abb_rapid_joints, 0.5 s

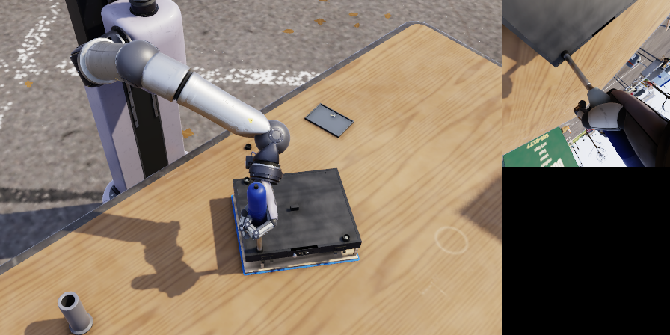R joints 126 5 32 69 -93 -72 7, 633 -195 937, -3 -94 -33, 89 12 -44, 0, tips 32 51 87, 17 32 66, 4 31 65, -8 28 62. Torso joints 622. Base. Camera 1052 -541 1788, -48 43 -77, 66 75 1
MoveAbsJ [126.5,5.1,31.7,68.7,-92.8,-72.3,6.5], vmax, fine, tool0;
g_MoveTo 0.0;
Set_thumb [32.1,51.4,87.2];
Set_index [16.8,32.3,66.0];
Set_middle [4.5,30.7,65.5];
Set_ring [-7.9,27.7,61.6];
Set_torso [621.8];
Set_base [0.0,0.0,0.0];

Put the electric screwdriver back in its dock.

MoveAbsJ [128.0,4.3,32.0,67.6,-91.5,-73.7,4.1], vmax, fine, tool0;
Set_thumb [29.1,62.3,81.3];
Set_index [16.8,38.3,42.9];
Set_middle [5.7,35.8,41.5];
Set_ring [-7.7,35.7,37.6];
Set_base [-0.2,0.2,0.0];
